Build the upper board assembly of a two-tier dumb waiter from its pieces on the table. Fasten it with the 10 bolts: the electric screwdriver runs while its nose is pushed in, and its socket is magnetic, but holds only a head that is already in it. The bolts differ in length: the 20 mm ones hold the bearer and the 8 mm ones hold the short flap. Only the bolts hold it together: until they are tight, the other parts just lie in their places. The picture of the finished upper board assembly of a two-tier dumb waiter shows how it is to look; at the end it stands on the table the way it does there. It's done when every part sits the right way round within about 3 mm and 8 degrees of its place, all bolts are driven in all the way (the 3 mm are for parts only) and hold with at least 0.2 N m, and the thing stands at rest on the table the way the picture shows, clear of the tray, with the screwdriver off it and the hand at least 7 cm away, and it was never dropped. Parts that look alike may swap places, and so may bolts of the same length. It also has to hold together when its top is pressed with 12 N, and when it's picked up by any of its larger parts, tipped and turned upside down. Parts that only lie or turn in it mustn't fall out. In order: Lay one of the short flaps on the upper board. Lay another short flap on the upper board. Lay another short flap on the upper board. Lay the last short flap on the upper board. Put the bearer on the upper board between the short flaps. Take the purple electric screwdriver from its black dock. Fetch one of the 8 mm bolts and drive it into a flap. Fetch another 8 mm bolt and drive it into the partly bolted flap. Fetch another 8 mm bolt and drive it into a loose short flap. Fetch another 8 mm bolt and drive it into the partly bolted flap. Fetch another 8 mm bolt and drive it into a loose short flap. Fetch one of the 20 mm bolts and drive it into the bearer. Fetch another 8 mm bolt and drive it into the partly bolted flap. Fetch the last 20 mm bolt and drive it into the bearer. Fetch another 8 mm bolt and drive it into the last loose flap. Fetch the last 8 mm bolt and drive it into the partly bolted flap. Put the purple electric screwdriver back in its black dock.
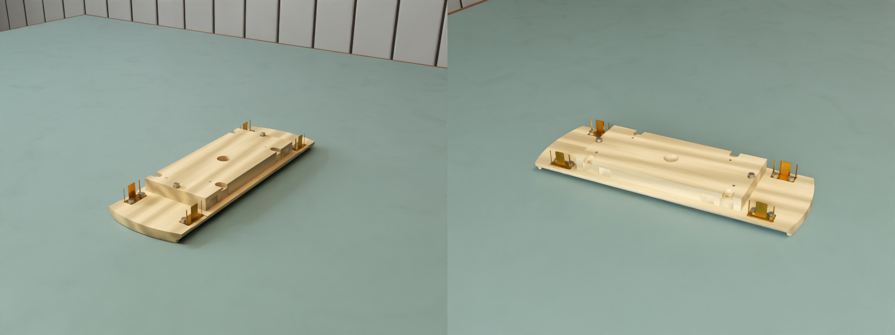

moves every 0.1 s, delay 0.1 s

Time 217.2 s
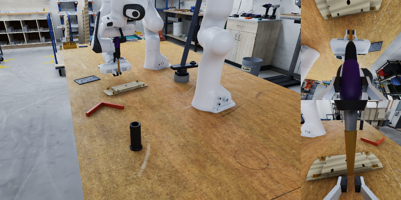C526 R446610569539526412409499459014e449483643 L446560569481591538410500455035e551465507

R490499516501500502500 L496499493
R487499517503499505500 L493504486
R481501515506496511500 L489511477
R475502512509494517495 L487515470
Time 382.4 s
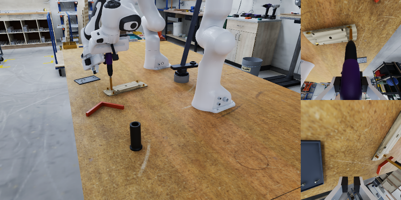C526 R406612576520588458581460456011e457479638 L440573528480590540411499455034e547465501

R479508500506467519500
R480507499507467517500
R479506500508467516500
R479506500509466514500
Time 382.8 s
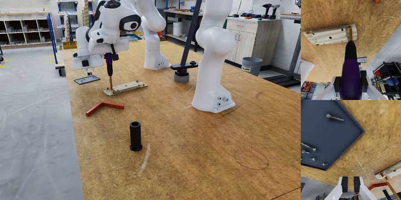C526 R397615576513596475599487501011e455483634 L440573528480590540411499455034e547465501

R479507500510466512500
R480507500509468510500
R483508501509471508500
R487508501507477506500
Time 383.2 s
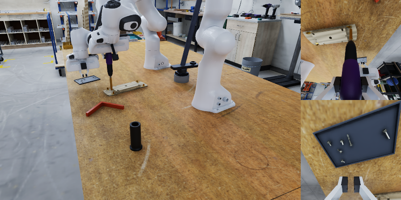C526 R387617576504600492587500549011e453487629 L440573528480590540411499455034e547465501

R491509500505484504500e498509489
R494509499503491503500
R499507499502496502500
R500504501
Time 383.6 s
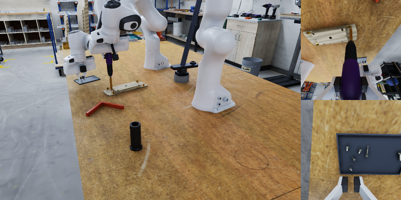C526 R384621576500600500574500567011e452490625 L440573528480590540411500455034e547465501

hold
hold
hold
hold
hold
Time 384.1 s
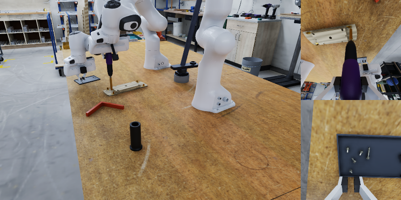C526 R384622576499600501574500567011e452490625 L440573528480589540411500455034e547465501

hold
hold
hold
hold
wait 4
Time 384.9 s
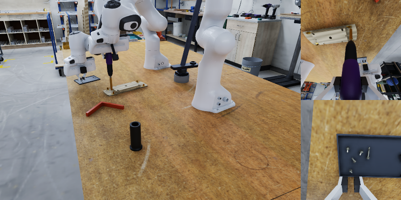C526 R384622576499600501574500567011e452490625 L440573528480589540411500455034e547465501

hold
hold
hold
hold
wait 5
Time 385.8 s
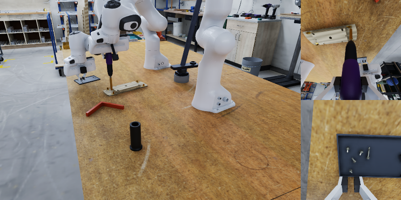C526 R384622576499600501574500567011e452490625 L440573528480589540411500455034e547465501

hold
hold
hold
hold
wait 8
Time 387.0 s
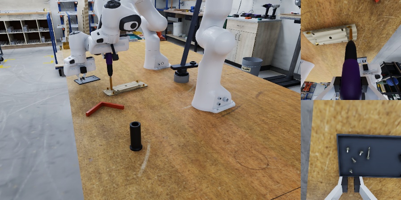C526 R384622576499600501574500567011e452490625 L440573528480589540411500455034e547465501

hold
hold
hold
hold
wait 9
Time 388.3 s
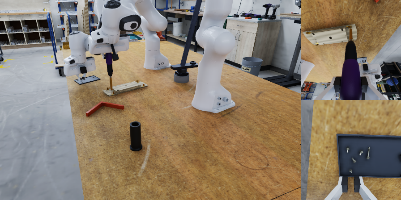C526 R384622576499600501574500567011e452490625 L440573528480589540411500455034e547465501

hold
R500501500 L500500500
R499504500 L500502501
R499508500 L500504501
R499509500 L500506501
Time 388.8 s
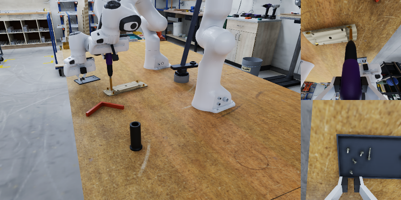C526 R384623576499600501574500567011e451491625 L440574529480589540411499455034e546465501

R500508500 L500506500
R500506500 L500505500
R500505500 L500503499
R499503501 L500502500
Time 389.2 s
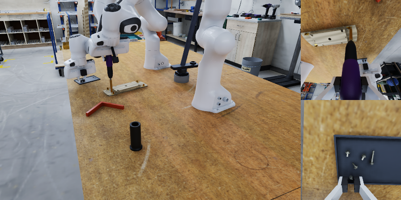C526 R384626576499600501574500567011e450493624 L440577528480589540411499455034e545466501

R499503501
L499500499
L500501499
R500500499
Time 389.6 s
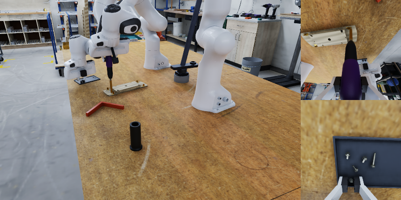C526 R384627576499600501574500567011e449494624 L439578528480589540411500455034e544466501

L501500501
R501500500 L501500502
R501500500500500500496 L500500502
R500500500 L499500501
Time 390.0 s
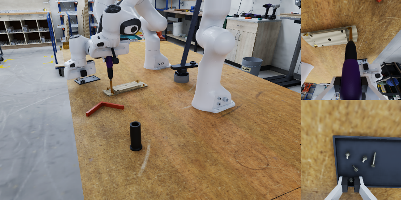C526 R384627576499600501574500567011e449494624 L440578529479590539411499455034e544466501

L498499500
L499499498501500500500
hold
R500500500500500500497 L501500500
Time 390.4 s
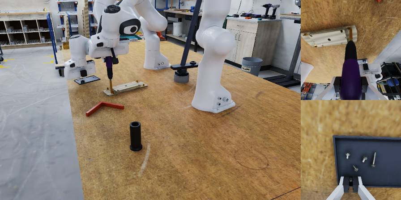C526 R384627576499600500574500567007e449494624 L439578528480589540411500455034e543466501

R500499500
R500497500
R501494500500501500507
R501492501500503499500
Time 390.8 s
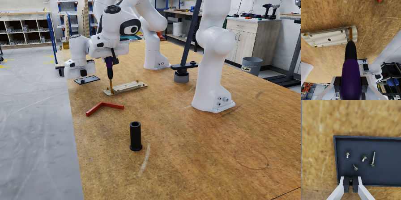C526 R384626576499600500575500566006e450493624 L439578529480589540411500455034e543466501

R503493506500511500500
R507496513500523500500
R510499516500531500500
R510500516500533500500
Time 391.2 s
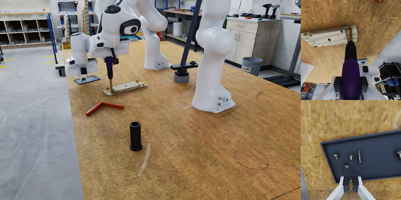C526 R387624581500600500591500541006e453490625 L439578529480589540411500455034e543466501

R510500517500534500500
R511501518501535499500
R510501517501534500500
R510502514501530500500
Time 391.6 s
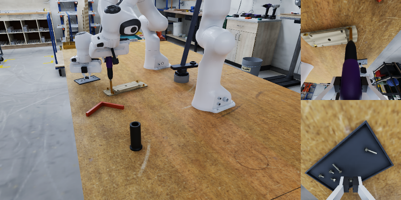C526 R391624588500600500599500489006e457487624 L439578529480589540411500455034e543466501

R507502510500521500500e507498495
R503503505500509500500
R501505501500502500500
R501505500
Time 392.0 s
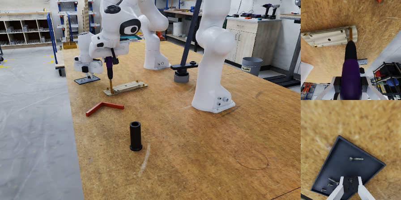C526 R393625591500600500595500470006e458487623 L439578529480589540411500455034e543466501

R501503500
R500502500
hold
R500501501
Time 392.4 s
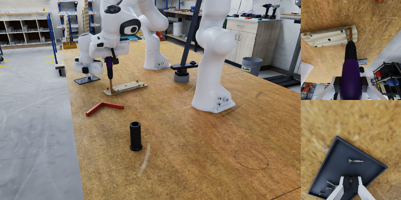C526 R393627591500600500595500470006e458487622 L439578529480589540411500455034e543466501

hold
hold
R500500500500500500514
R500500500500500500509
hold
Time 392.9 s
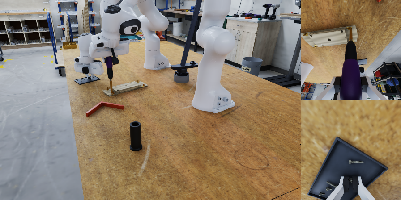C526 R393627591500600500595500470009e458487623 L439578529480589540411500455034e543466501

hold
hold
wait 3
R500498500
R500496500
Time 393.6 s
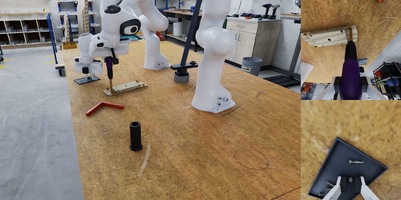C526 R393626591500600500595500470015e458487623 L439578529480589540411500455034e543466501

R500493498500496500500
R500490494501490500500
R500489492500485500493
R501492491500483500500
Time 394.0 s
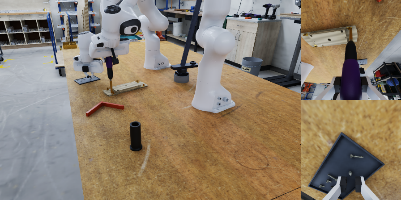C526 R393623589499600500598501483013e459485624 L439578529480589540411500455034e543466501

R500496494500487500500
R501498496500493500500
hold
hold
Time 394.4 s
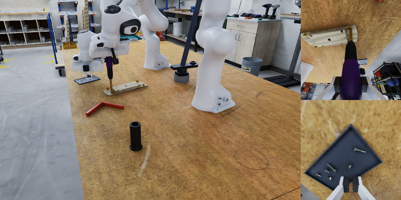C526 R394622587499600500600501495007e459485625 L439578529480589540411500455034e543466501

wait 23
R499501500
R498504501500501500500
R498507501500502500500 L500500500
R499508501500502500500
